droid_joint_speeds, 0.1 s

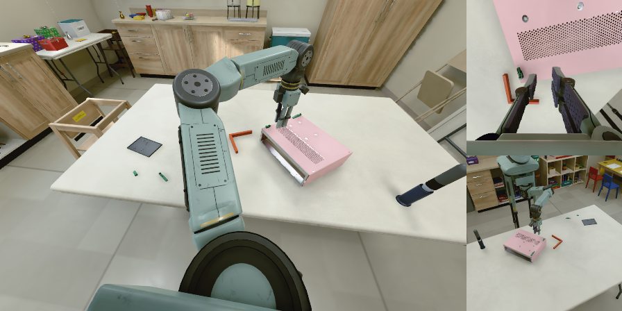R joints -29 112 94 77 68 91 18, 805 -113 175, 1 0 -100, -91 -42 -1, 27. Torso joints 611. Base. Camera 233 11 578, 65 9 -75, 13 -99 0

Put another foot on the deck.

[-0.62, 0.02, -0.18, 0.53, -0.02, -0.03, 0.42, 0.78, 0.001, 0.000, 0.000, 0.00]
